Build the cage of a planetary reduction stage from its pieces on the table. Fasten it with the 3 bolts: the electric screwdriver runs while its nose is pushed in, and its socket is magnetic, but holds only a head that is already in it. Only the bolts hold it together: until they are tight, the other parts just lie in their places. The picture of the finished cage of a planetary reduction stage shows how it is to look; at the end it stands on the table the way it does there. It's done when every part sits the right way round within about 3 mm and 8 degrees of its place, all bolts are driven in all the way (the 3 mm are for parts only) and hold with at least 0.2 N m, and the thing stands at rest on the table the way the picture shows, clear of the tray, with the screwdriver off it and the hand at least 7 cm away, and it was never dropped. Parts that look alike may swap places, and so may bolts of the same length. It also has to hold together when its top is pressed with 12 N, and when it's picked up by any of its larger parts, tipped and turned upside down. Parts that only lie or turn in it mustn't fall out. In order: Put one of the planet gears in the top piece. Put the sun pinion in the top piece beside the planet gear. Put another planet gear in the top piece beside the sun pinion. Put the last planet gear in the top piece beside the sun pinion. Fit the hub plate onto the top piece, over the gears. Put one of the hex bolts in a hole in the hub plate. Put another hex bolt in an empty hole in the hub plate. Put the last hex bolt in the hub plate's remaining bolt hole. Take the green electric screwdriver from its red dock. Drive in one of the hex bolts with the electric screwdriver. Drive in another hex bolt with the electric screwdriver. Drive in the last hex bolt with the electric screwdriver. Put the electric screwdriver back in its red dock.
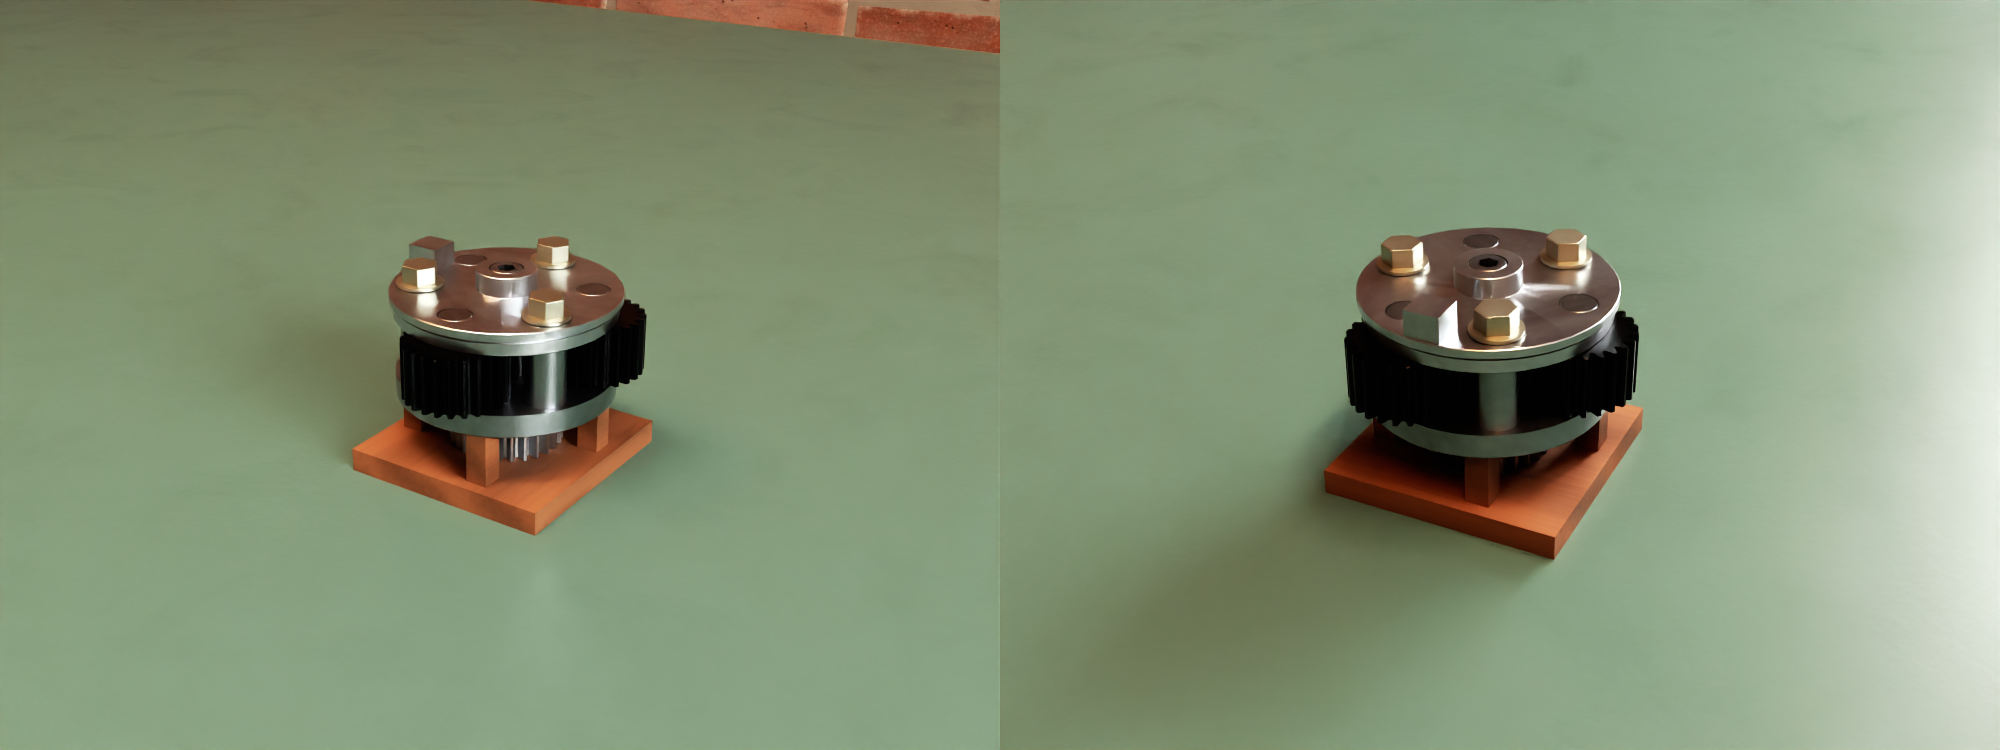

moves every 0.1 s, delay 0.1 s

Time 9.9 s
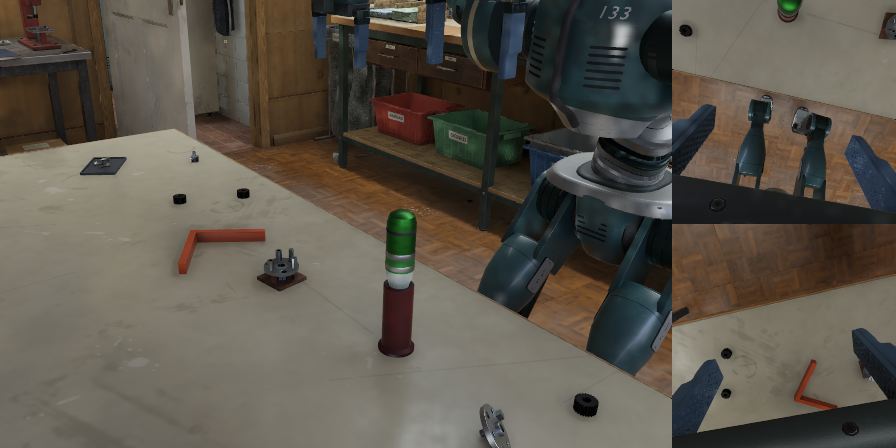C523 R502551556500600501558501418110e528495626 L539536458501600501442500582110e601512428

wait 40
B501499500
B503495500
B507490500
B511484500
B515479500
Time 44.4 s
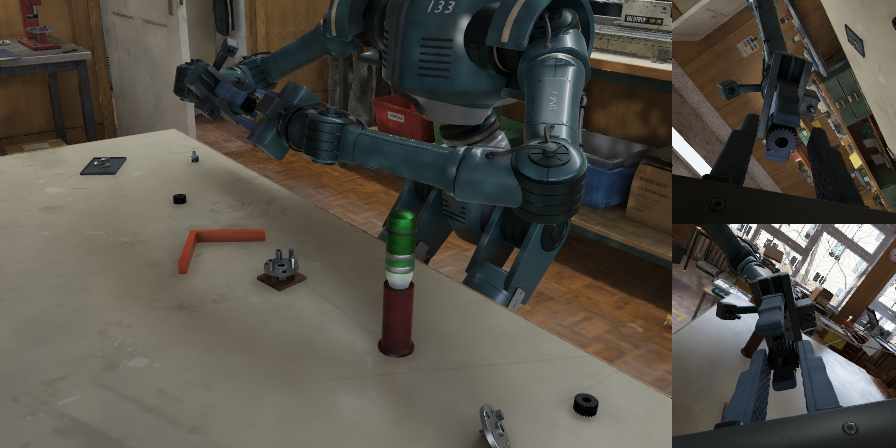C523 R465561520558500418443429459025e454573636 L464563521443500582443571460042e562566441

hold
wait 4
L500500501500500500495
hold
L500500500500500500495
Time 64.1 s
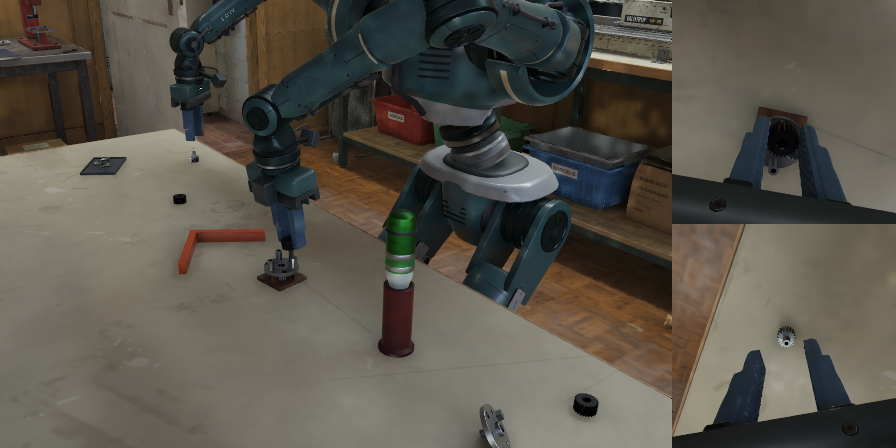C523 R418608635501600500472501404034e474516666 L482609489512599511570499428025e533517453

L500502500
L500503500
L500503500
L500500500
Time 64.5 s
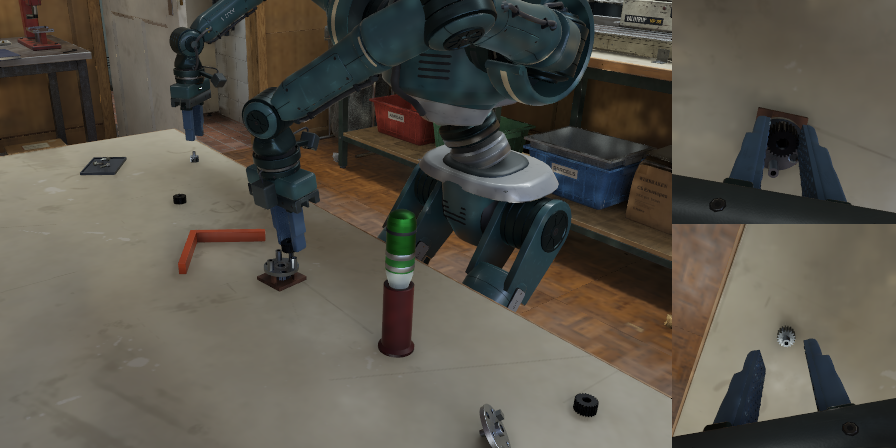C523 R418608635500600500472501404034e474516666 L482610489512599511570499428025e532517453

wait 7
L500501500
L501501501
hold
L501501501
L501501501
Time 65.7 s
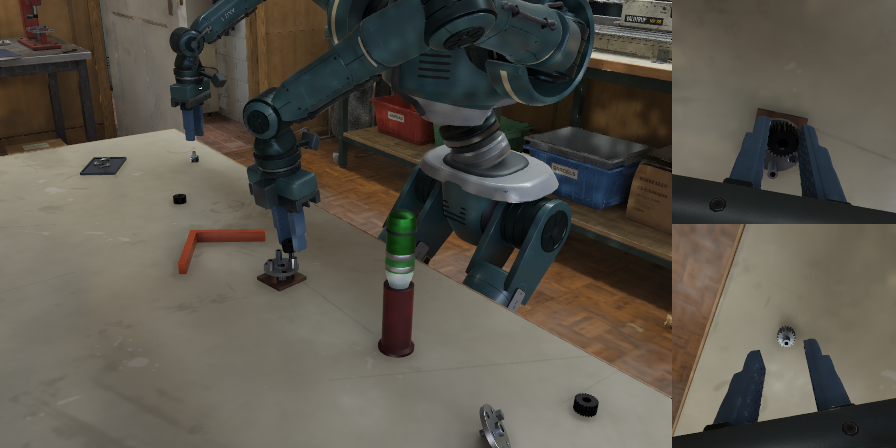C523 R418608635501600500472501404034e474516666 L483610490512599511570499428025e532517453

hold
L501500501
hold
L500500501497500503500
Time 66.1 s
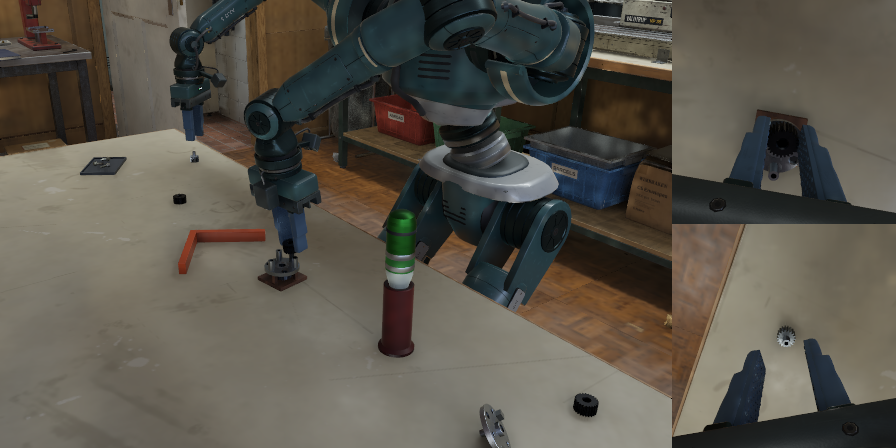C523 R418608635501600501472501404034e474516666 L483611490512599511570499428025e532517453

L500501500495500505500e502496500
L500501500493500507500e503498498
L500502500493500508500
L500503500495500505500
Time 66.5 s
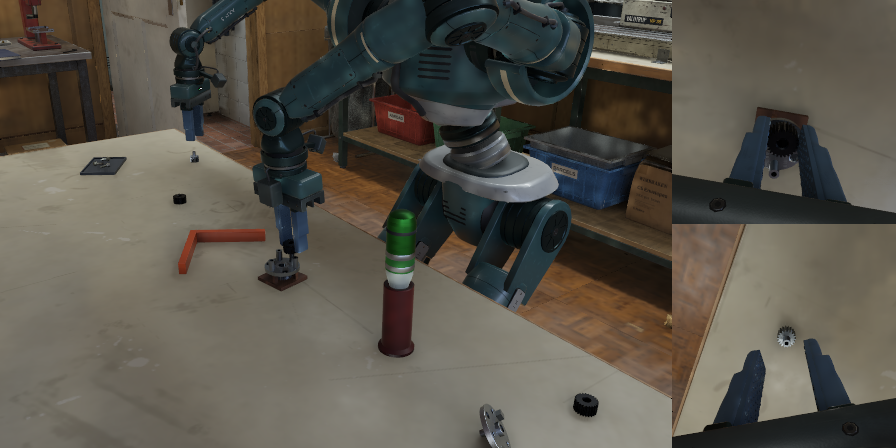C523 R418608635501600500472501404034e474516667 L483611490504600503570499428025e533515453

L499505500
L499505500
L500505500
L499505500
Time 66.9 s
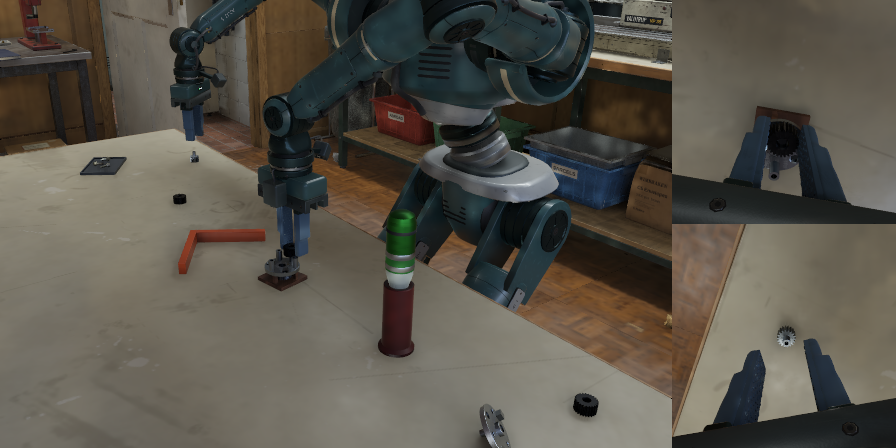C523 R418608635501600501472501404034e474516666 L483613490501600500570499428025e532515454

L499506500
L500505499e500506498
L500504499e502508496
Le503509495
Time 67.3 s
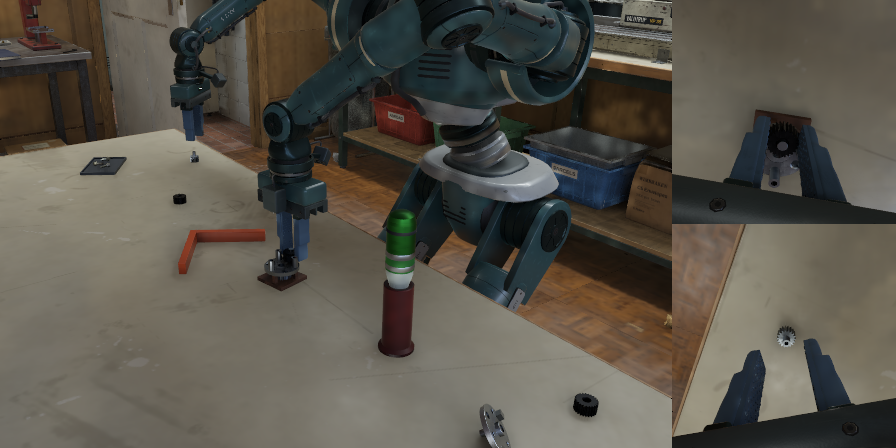C523 R418608635501600500472501404034e474516666 L483615490501600500570499428025e532517454

L500502500
hold
hold
L500501500500500500500
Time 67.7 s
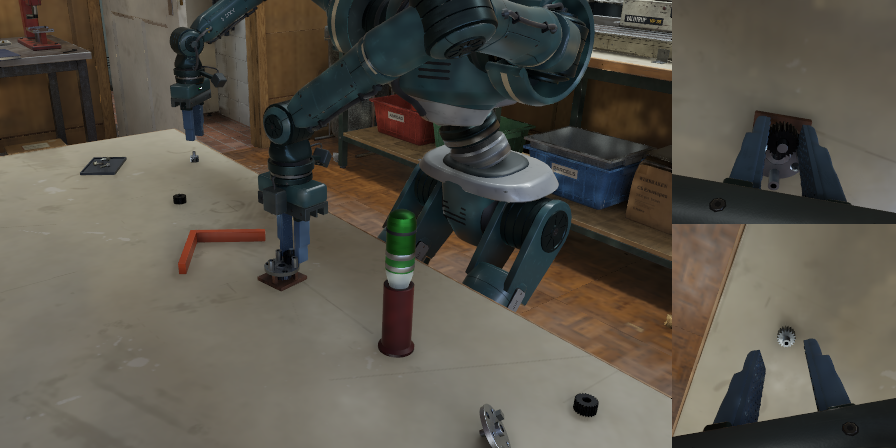C523 R418608635501600500472501404034e474516666 L483615490501600500570499428025e532519452

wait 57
L500501500500500500515
L500501500500500500506
R500500500500500500495
R500501500 L500499500
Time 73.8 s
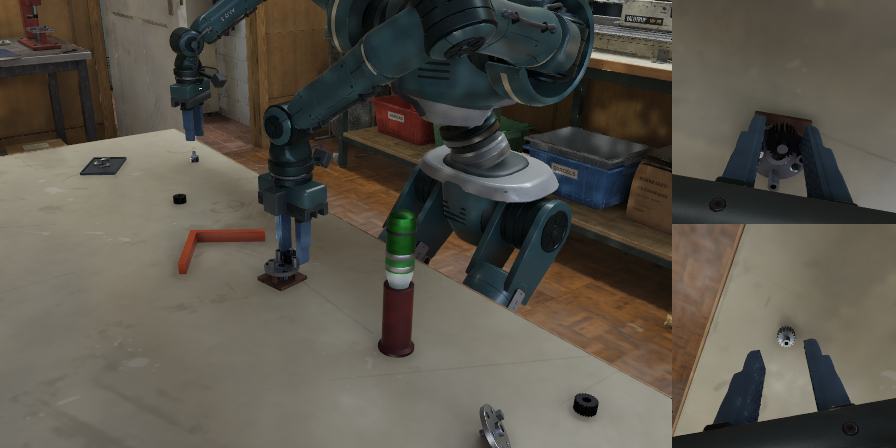C523 R418608635501600500472501404033e474516666 L483616490501600500570499428031e532519452

R499504500 L500497500
R498508500500500500495 L500492500
R497512500 L501487500
R497515500 L503482499500502500500
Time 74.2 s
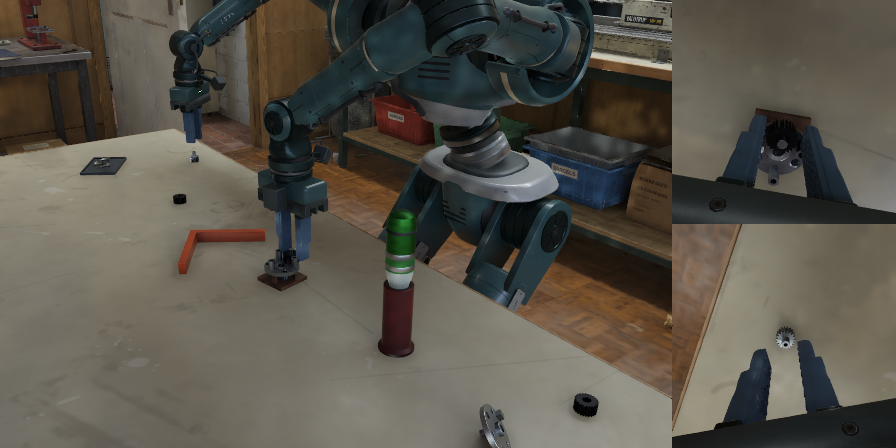C523 R417612635501600501472501404024e473518666 L483613490501600500570499428031e534518452

R498516500 L507478498500504500500
R498514500 L517480495500510500500
R499510500 L528485493500516500515
R500507500500500500503 L539492490500523500500
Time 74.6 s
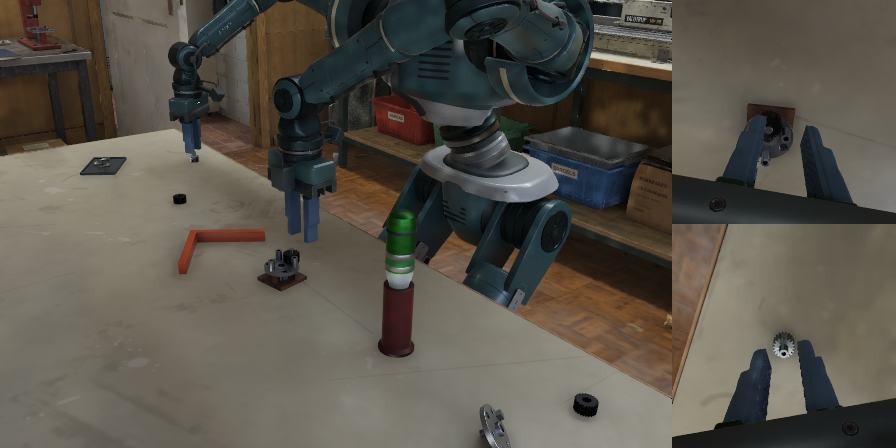C523 R416617635501600500472500404024e471523666 L490605488500600500559499419033e542513448

R500504500 L547498488500527499500
R500502500500500500495 L551502485500530499500e548509476
L549503482500530500500e555519476
R500500500 L546502477500529500500e562527478
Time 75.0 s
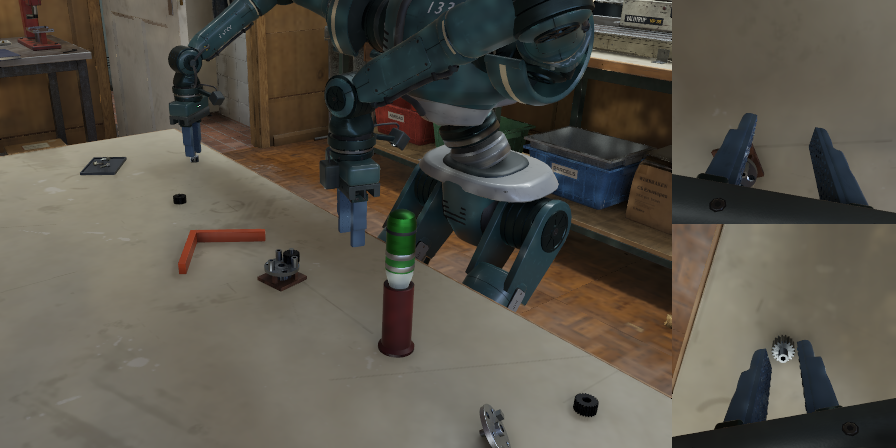C523 R416618635501600500472500404022e470523666 L508604482501600500525500403046e555513441

L543501471500527499500e567529484
L541500466500527499500
L539500465500527500500e568524501
L539500464500527500500
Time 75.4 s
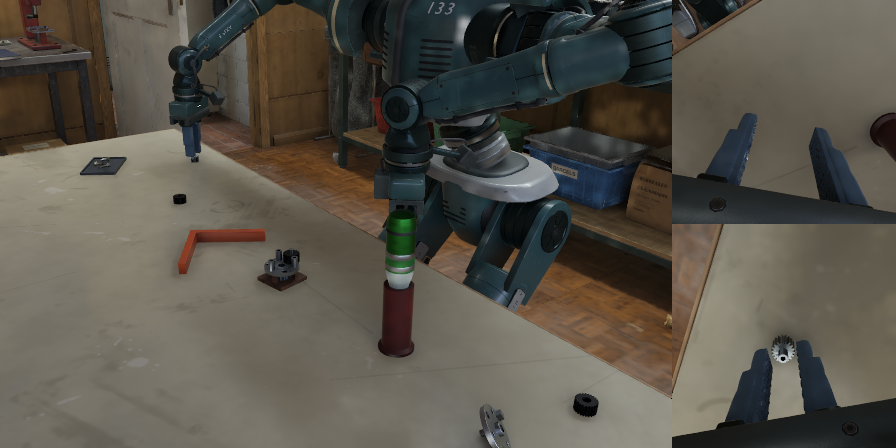C523 R416618635501600500472500404022e470523666 L528604468500600501480501402046e591527434

L540502463499527499500e565525515
L538501463499526499500
L537500462500526499500e552520523
L535500458500525500500
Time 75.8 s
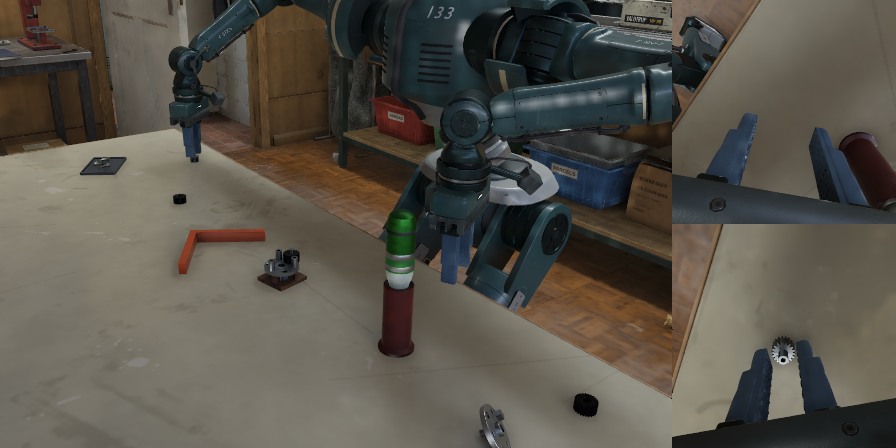C523 R416618635501600500472500404022e471524666 L544605452501600501444501417046e617537442

L531502456500523500500
R500502500 L528503455499522499500
L526503454499522499500
L525503453500521500500
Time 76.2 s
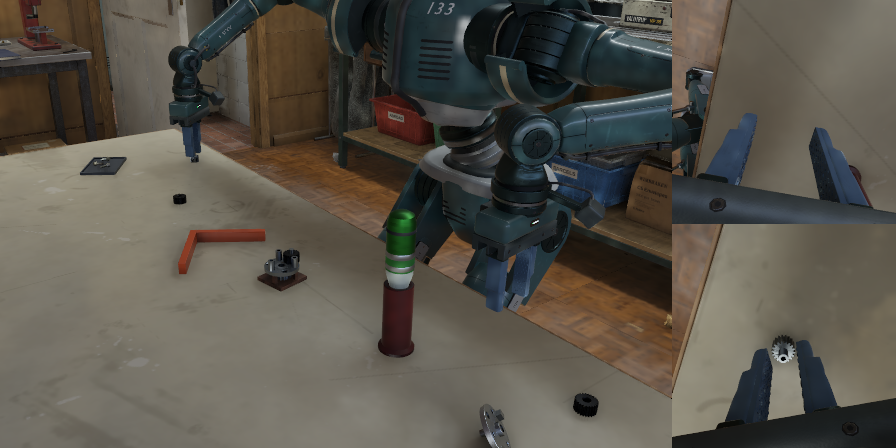C523 R416619635501600500472500404022e470523666 L555606435500600501423501437046e627541449

L524503452500520500500
L523503454499520500500
L522505456499519500500
L517508464499515500500
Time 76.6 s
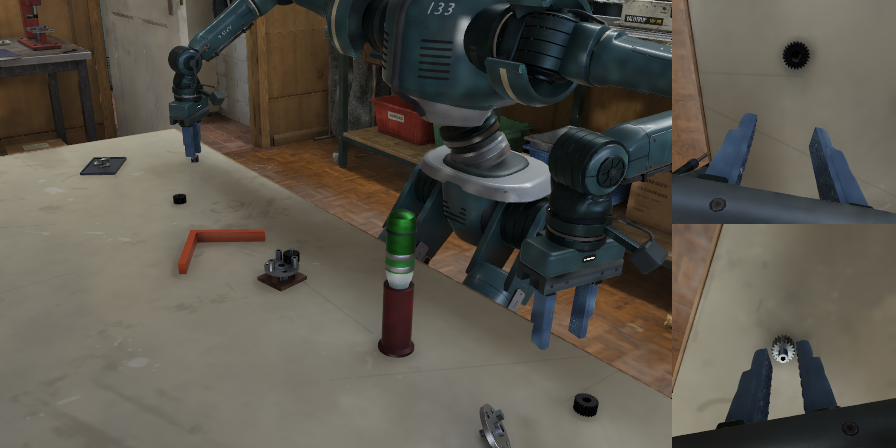C523 R416619635501600500472500404022e470524666 L565607415500600501407500462046e630542451

L512511474499511500500
L507511485499507499500
L503509494
L500505499
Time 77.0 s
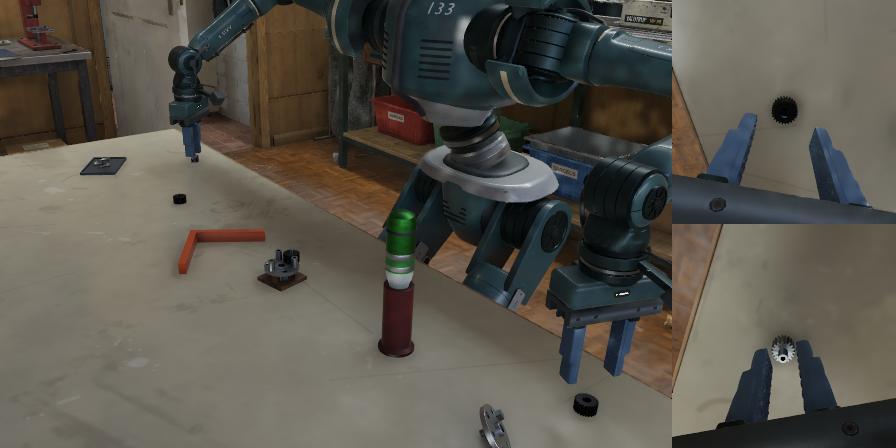C523 R416619635501600500472500404022e470524666 L570611405500600501403501476046e629541450

hold
hold
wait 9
R500500500500500500495
L500501500
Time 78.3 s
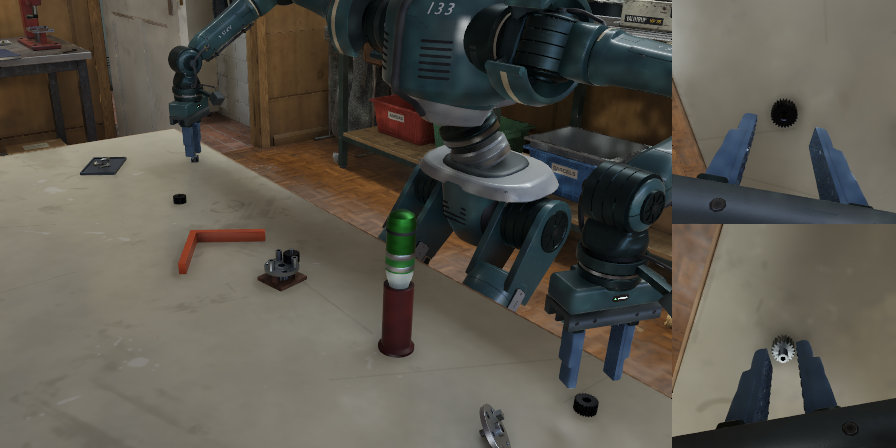C523 R416619635501600500472500404022e470524666 L570612405501600501403501476046e628541449

R500500500500500500495
R500500500500500500495
R500500500500500500495
R500500500500500500497
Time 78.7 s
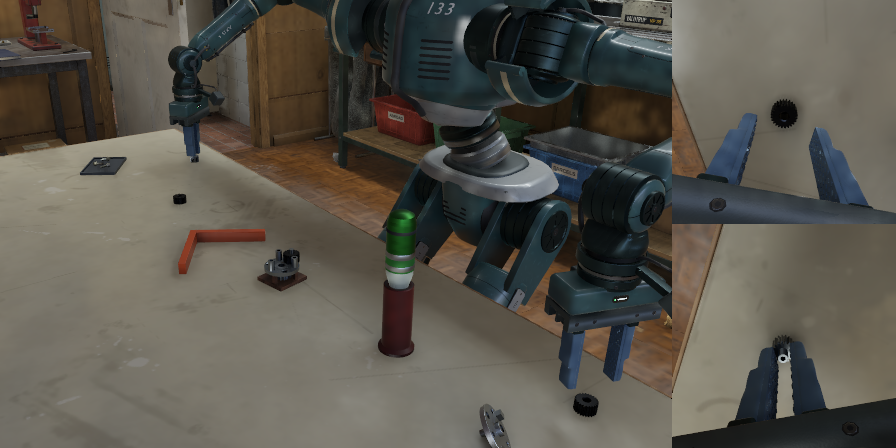C523 R416619635501600500472500404010e470524666 L570613405500600501403501476046e628541449

R500500500500500500497
hold
hold
R500497500
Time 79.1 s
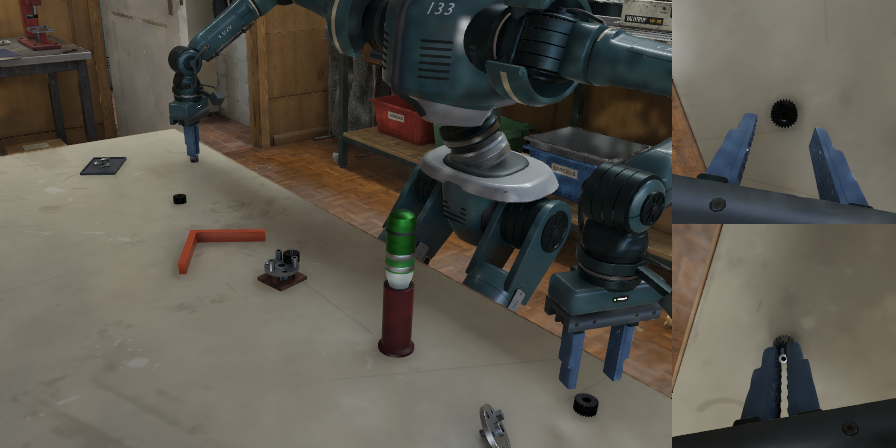C523 R416619635501600500472500404007e470524666 L570613405501600501403501476046e628541449

R500492500500500500497
R501485498
R503480495500499500500
R506479486500496500500
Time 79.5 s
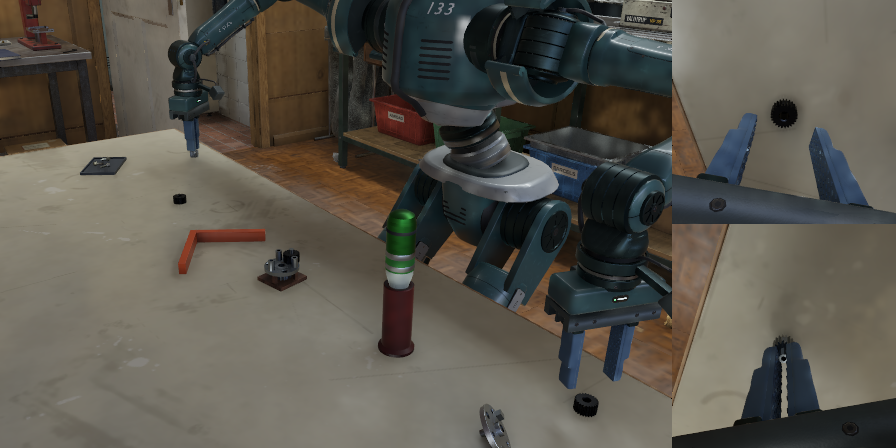C523 R416614634501600500472501404007e471521666 L570613406501600501403501476046e628541449

R510481475500494500500
R515487464500492500500
R519492456500490500500
R521495452500489500500
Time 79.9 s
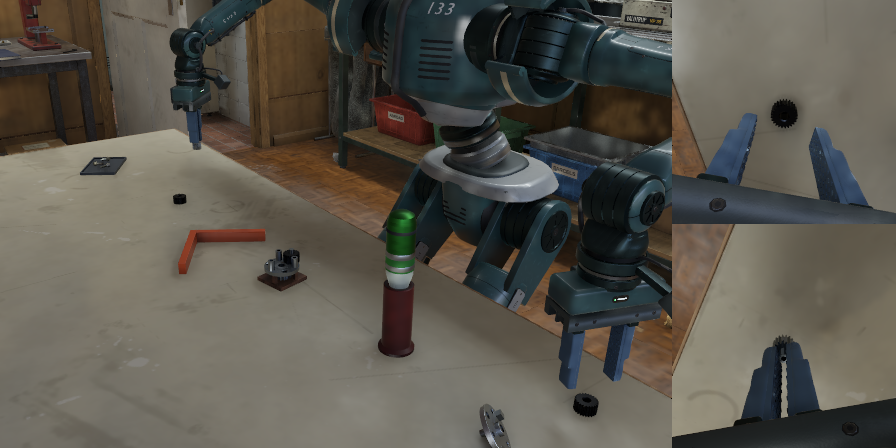C523 R421607622500600501482501402007e472519666 L570613405501600500403501476046e628541449

R522496450500489500500
R521496451500489499500
R520496452500489499500
R520496452499489500500e485575479
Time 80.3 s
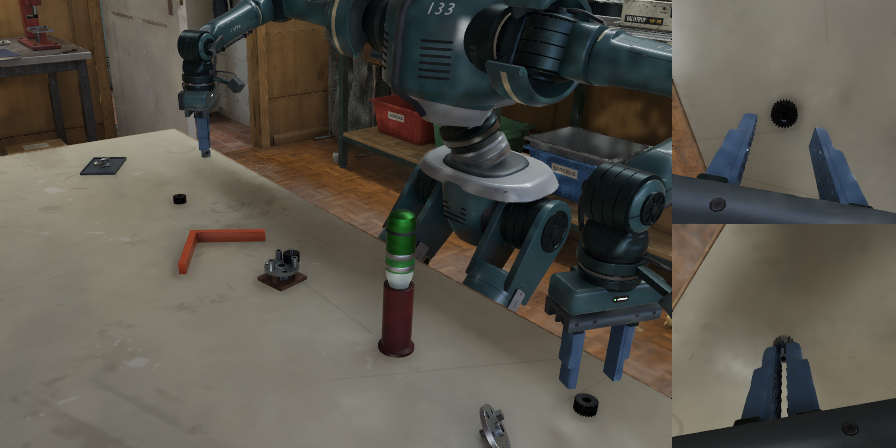C523 R430605601501600501499501400007e467534665 L570613405501600501403501476046e628541449

R520497451499489500500
R521498450500489500500
R521499449500489500500e479536455
R522499450500489500500e477517456
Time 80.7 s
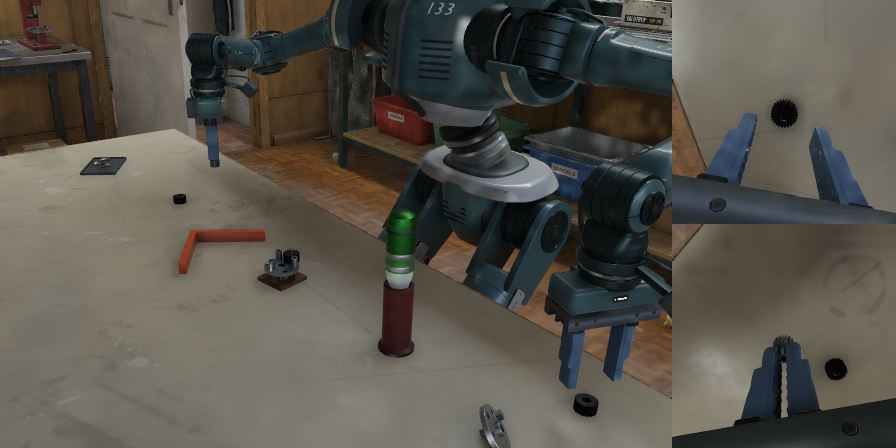C523 R440604577500600501517500401007e457566648 L570612405501600500403501476046e628541449

R522499450500489500500e476505456
R522499450500488500500e476500454
R522498450500488500500e478495452
R522499450499489499500e481491452
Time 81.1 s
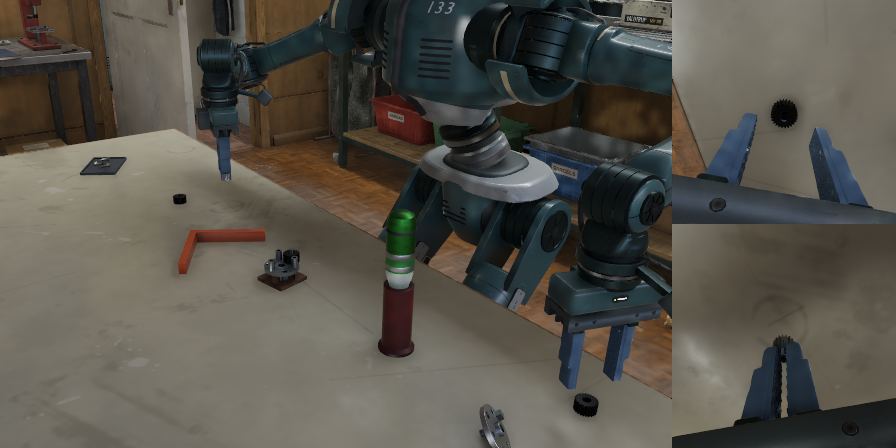C523 R448604556500600501533501406007e447566628 L570613405501600500403501476046e628541449

R521499451499489499500e483487452
R521498451499489500500e487487449 L500500500
R521498451500489500500e492488448
R521498450500489500500
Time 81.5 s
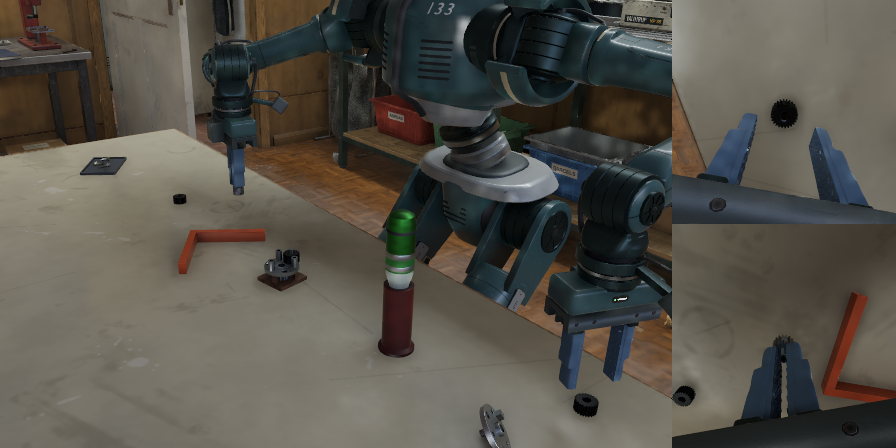C523 R456603537500600501546501411007e442563612 L570612405501600500403501476046e628541449

R521498450499489500500
R521498450499489500500
R520498450499489500500
R521497450499488500500
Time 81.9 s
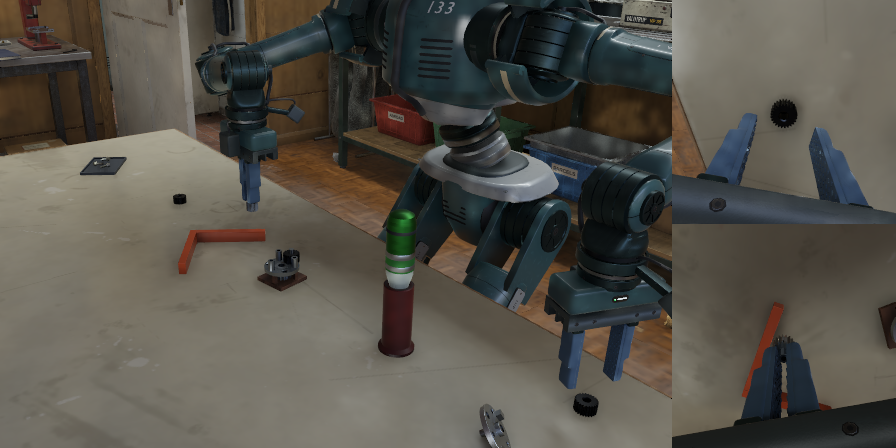C523 R465602513500600501562501421007e444560583 L570612405501600500403501476046e628541449

R522497450499488500500
R520498453500489500500
R519500455500490500500
R515504463499492500500
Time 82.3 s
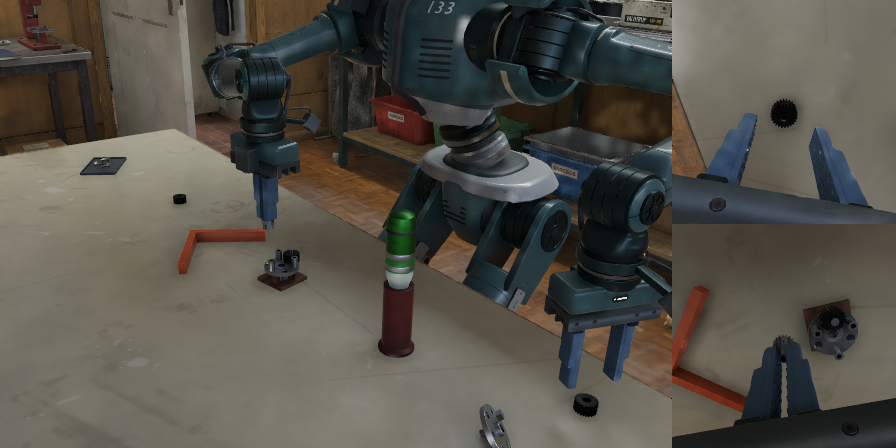C523 R474602492500600502574501433007e452557563 L570612405501600500403501476046e628541449

R511508474499494500500
R506510486
R502509495
R500506499
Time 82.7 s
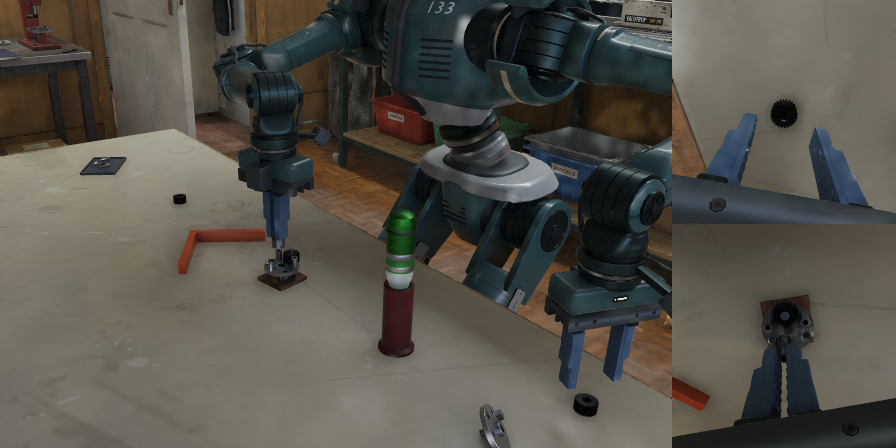C523 R477605485500600501577501437007e457557556 L570612405501600501403501476046e628541449

hold
hold
hold
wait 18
R500500500500498500500
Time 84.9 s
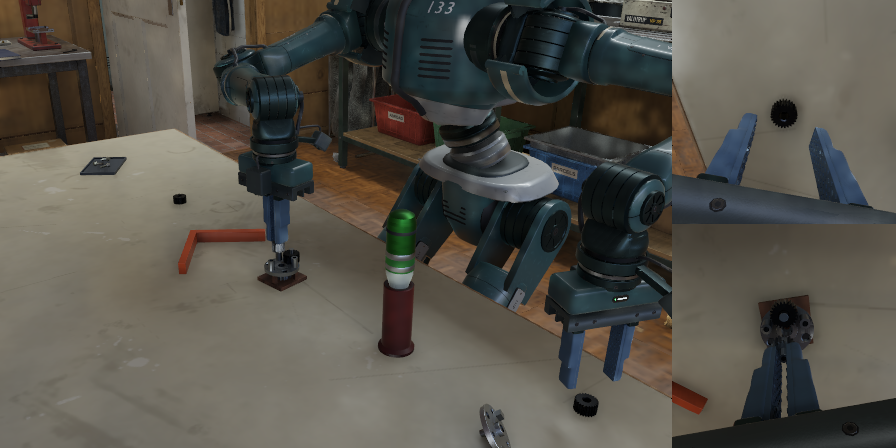C523 R477606485500600501577501437007e457557557 L570612405501600501403501476046e628541449

R501502499500495500500
R501504498500492500500
R501505498500491500500
R501505499500492500500
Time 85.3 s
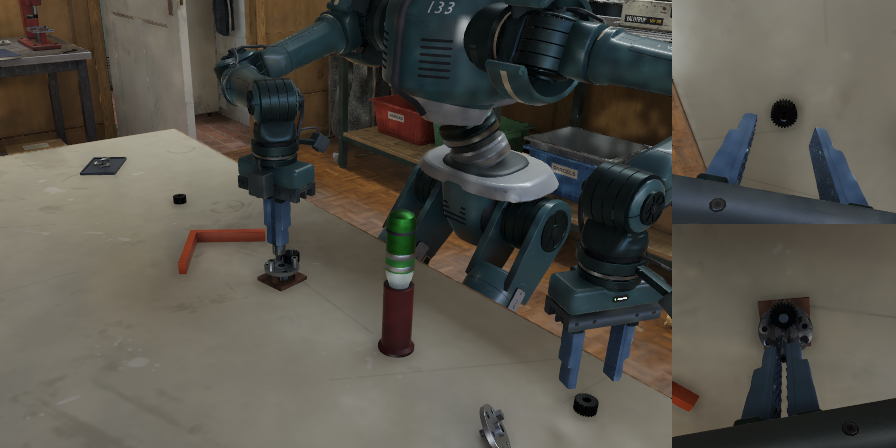C523 R477607484500600501582501443007e457557556 L570612405501600501403501476046e628541449

R501504500
R500504500
R500504500
R500505500
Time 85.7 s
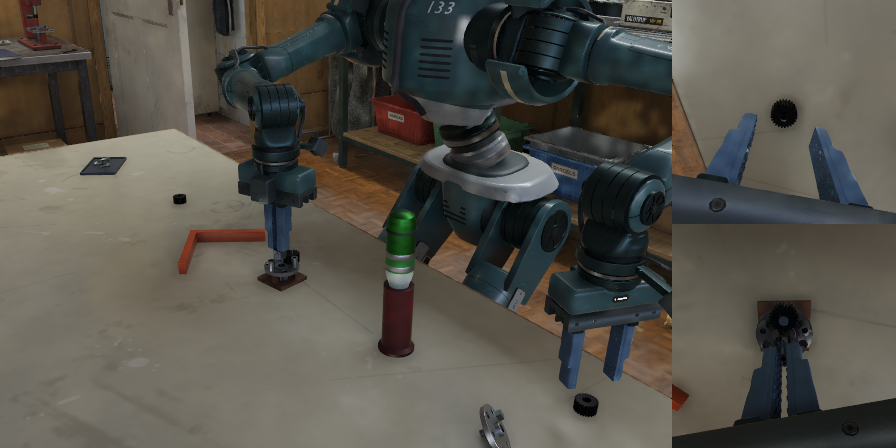C523 R477609484500600501585501448007e458558556 L570612405501600501403501476046e628541449

R500505500
R499504500
R499504500500499500500
R500504500
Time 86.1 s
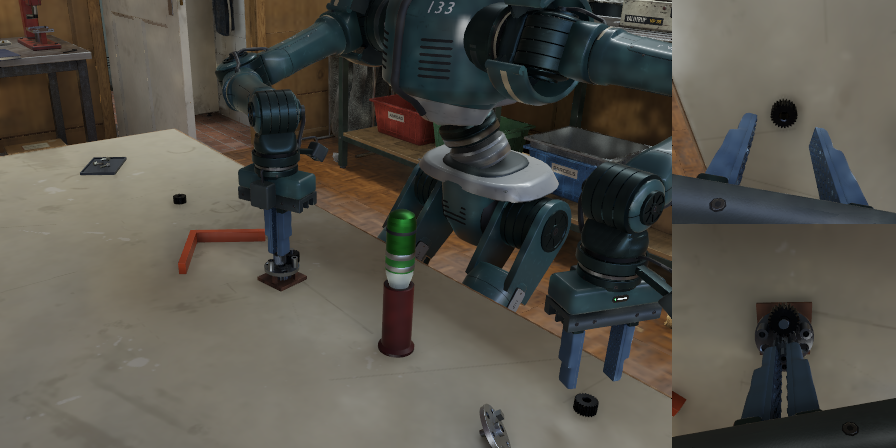C523 R477611484500600501586501448007e458559556 L570612405501600501403501476046e628541449

R502503502
hold
R501502501
R500503500
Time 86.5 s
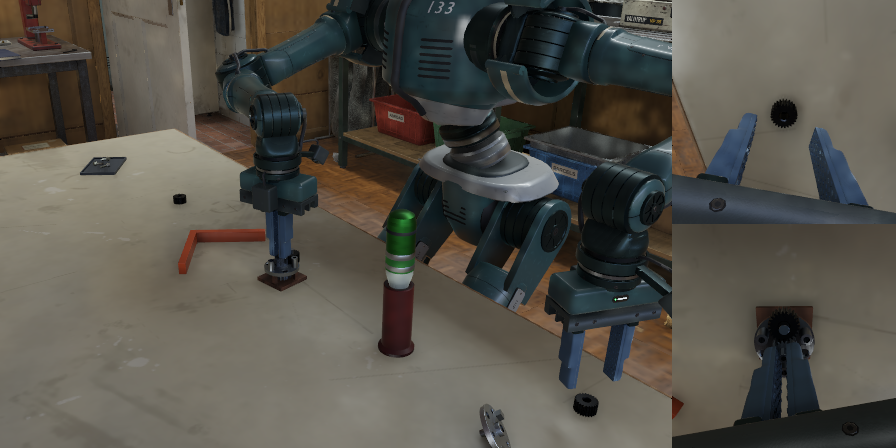C523 R478612485500600501586501449007e458559557 L570612405501600501403501476046e628541449

hold
R500500500
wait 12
R500499500
R501498500
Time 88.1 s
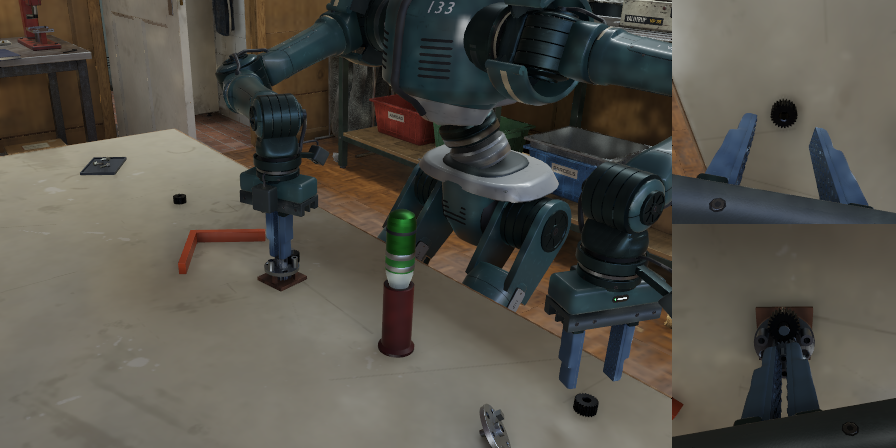C523 R478612485500600501586501449007e458559557 L570612405501600501403501476046e628541449

hold
hold
R500501500
R500502500
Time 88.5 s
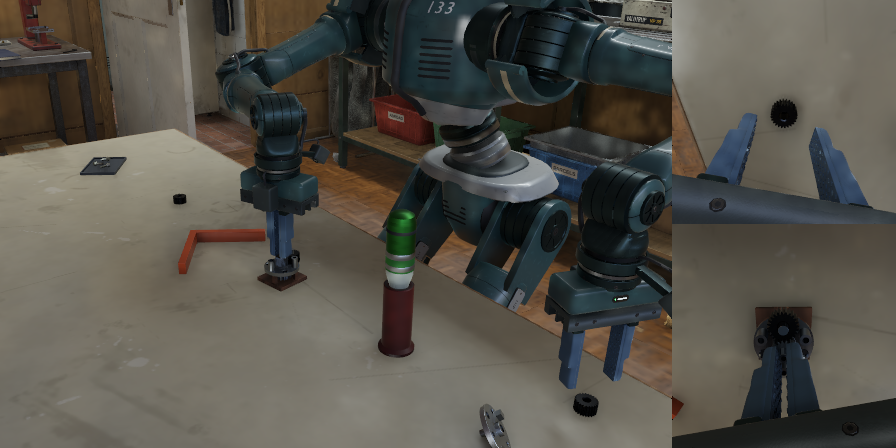C523 R478612485500600501586501449007e458559557 L570612405501600501403501476046e628541449

R500503501
hold
R500500500
hold
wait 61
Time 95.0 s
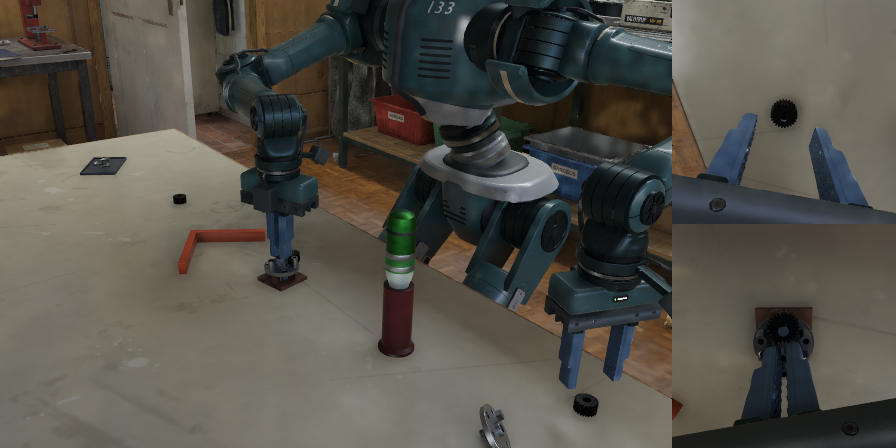C523 R478612485500600501586501449007e458559557 L570612405501600501403501476046e628541449

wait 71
R500500500500500500507
hold
hold
hold
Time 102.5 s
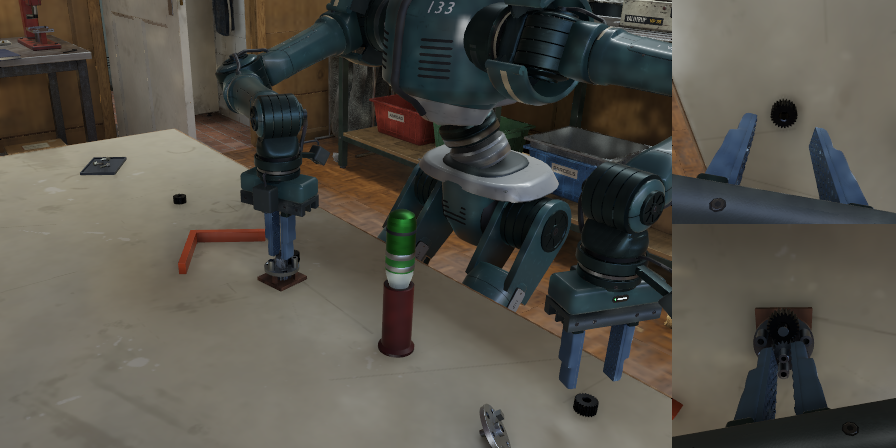C523 R478612485500600501586501449014e458559557 L570612405501600501403501476046e628541449

L500500500500500500495
R500499500 L500502499500501500500
R500497500 L501506498500502500497
R500493501 L501511497500504500500
R500488501 L501515496500505500500
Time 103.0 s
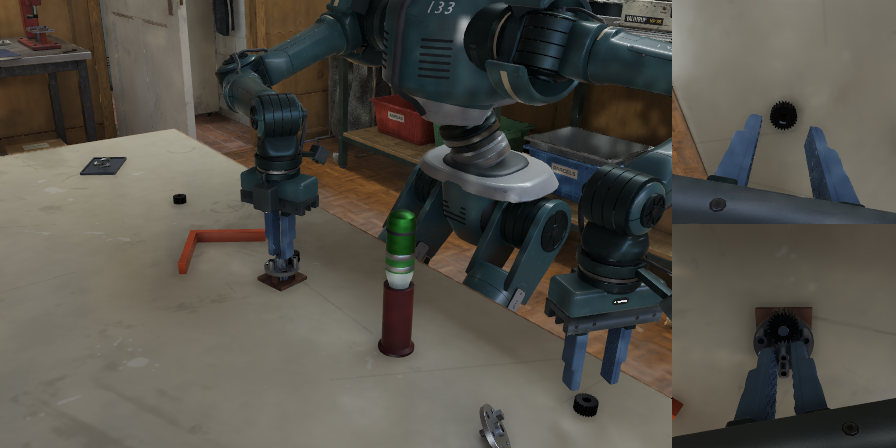C523 R478612485500600501586501449014e458559557 L570614405501600501403501477038e628541449

R498485506 L501516496500505500500
R496484514 L501515497500503500500
R492486526 L500511499
R489489535 L500507500500501500500
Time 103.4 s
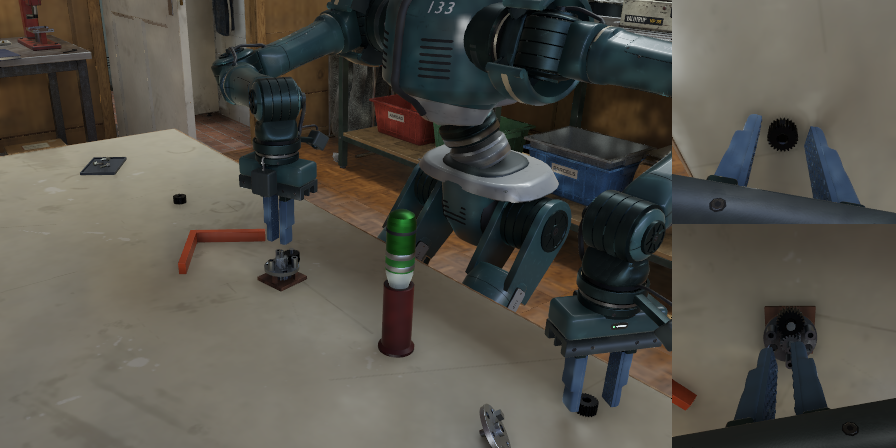C523 R477606488500600501586501449014e455557559 L571620403501600501401501483038e626540447

R487493543 L500503500
R486495547
R485497548
R485497549
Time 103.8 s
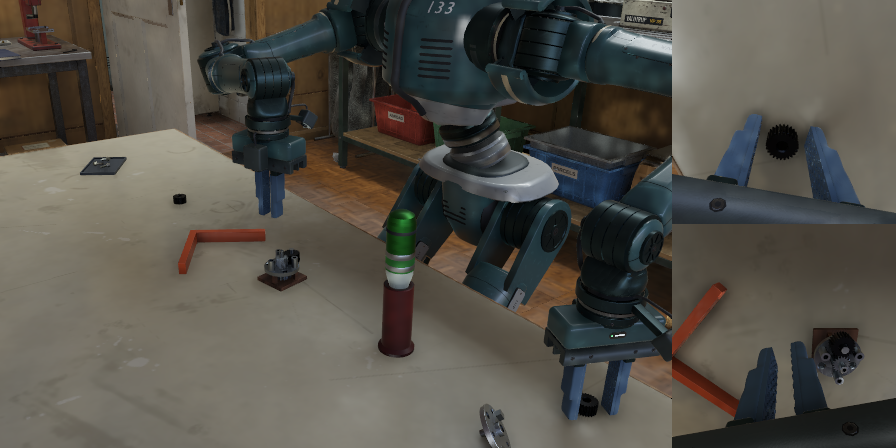C523 R472602505499600500586501449014e446556574 L570622403501600501401501484038e625540447

R485497550e487503549
R485496550
R486496545
R487496539
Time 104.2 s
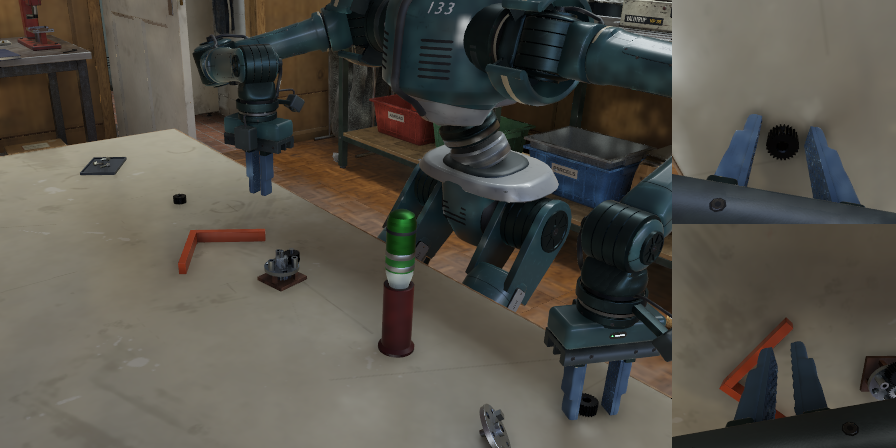C523 R466601526499600500586501449014e440557595 L571622403501600501401501484038e625540447

R491498528
R494499518
R497500508
R499500503
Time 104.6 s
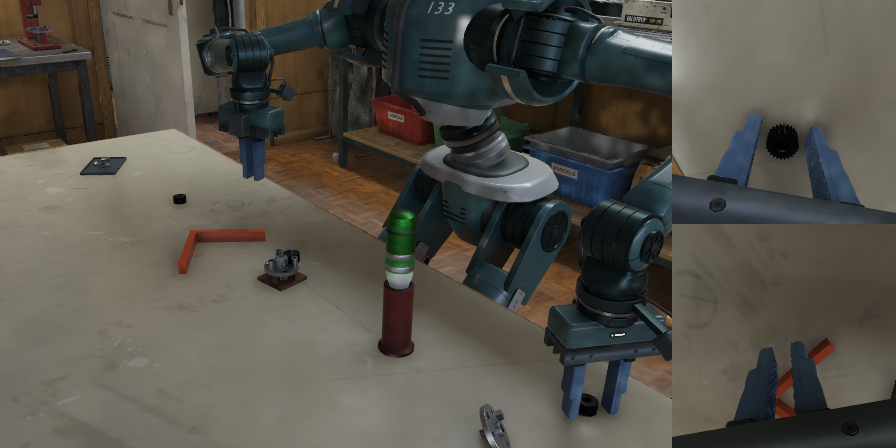C523 R462599539499600500586501449014e440555609 L570622403501600501401501484038e625540447

hold
hold
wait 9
L499500501
hold
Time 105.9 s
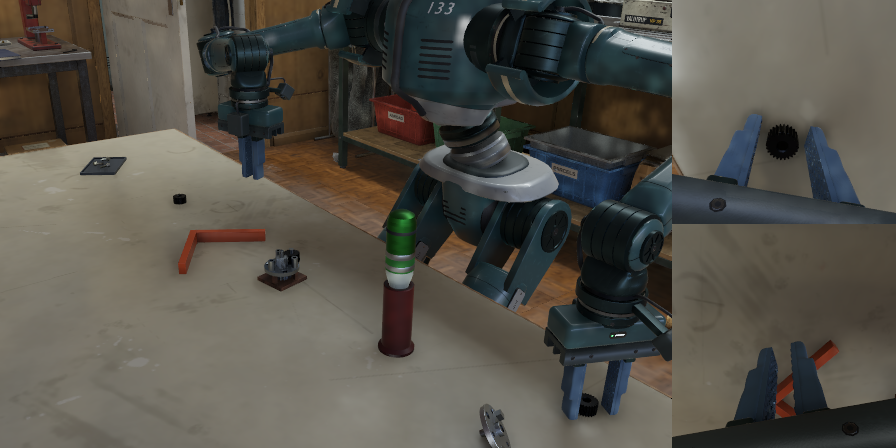C523 R462599540500600501586501449014e440555610 L570622403501600501401501484038e625540447

hold
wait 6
L500500500500500500495
hold
hold
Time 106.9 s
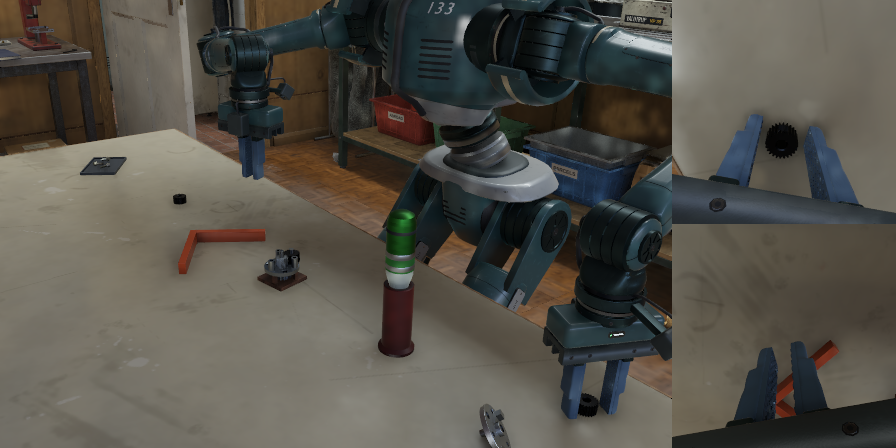C523 R462599540500600501586501449014e440555610 L570622404501600501401501484033e625540447

L500500500500500500495
hold
L500500500500500500495
hold
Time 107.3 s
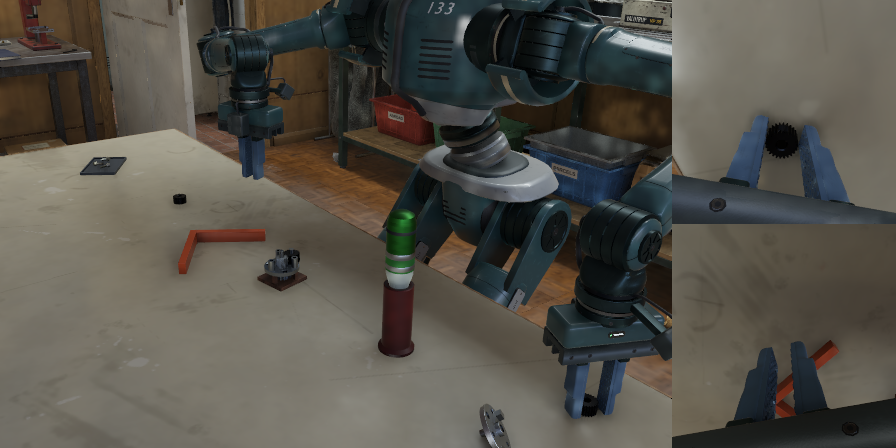C523 R462599540500600501586501449014e440555610 L570622404501600501401501484025e625540447

L500500500500500500495
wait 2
R500500500500500500532
R496501502500504500500 L500497500
R490502506500508500500 L500493500
R481503514500516500500 L500486502
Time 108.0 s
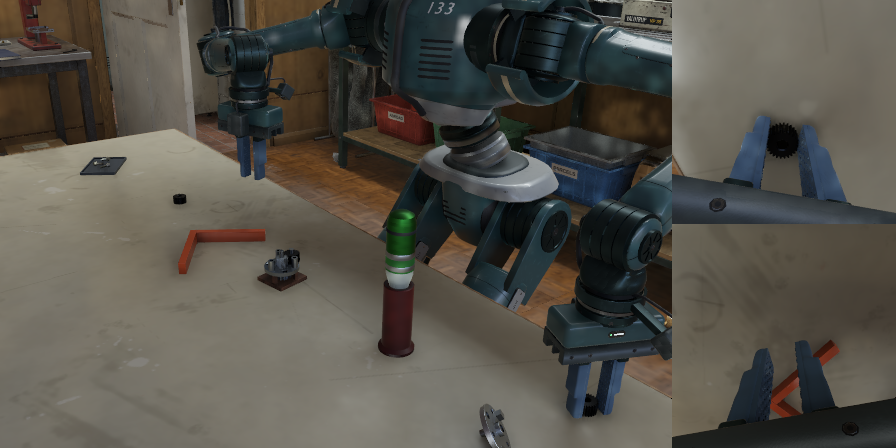C523 R461600540500600501584501445030e440555612 L570621404501600501401501484025e626540447

R472505520500525500500 L499479505
R464507525500532500500 L495478515
R459507528500537500500 L491481527500499500500
R457507529499538500500 L487486538
